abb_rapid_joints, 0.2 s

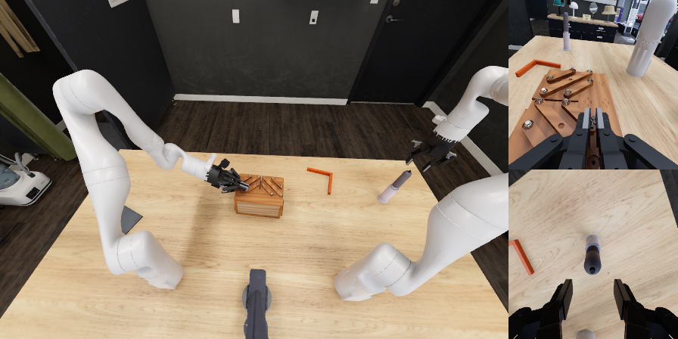R joints -47 24 -18 85 8 73 -2, 439 -593 1030, 0 0 -100, -50 -87 0, 50. L joints -22 48 -23 124 -65 58 155, 365 78 931, -16 -93 -33, -98 12 13, 6. Camera -83 4 1581, 64 4 -77, 6 -100 0
T_ROB_R: MoveAbsJ [-47.1,24.0,-18.2,84.5,7.6,72.7,-1.7], vmax, fine, tool0;
T_ROB_R: g_MoveTo 49.8;
T_ROB_L: MoveAbsJ [-22.0,48.2,-22.7,123.6,-64.5,58.4,154.7], vmax, fine, tool0;
T_ROB_L: g_MoveTo 5.7;

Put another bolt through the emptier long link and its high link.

T_ROB_L: MoveAbsJ [-22.0,49.0,-22.6,123.5,-64.5,58.1,155.2], vmax, fine, tool0;
T_ROB_L: g_MoveTo 0.4;
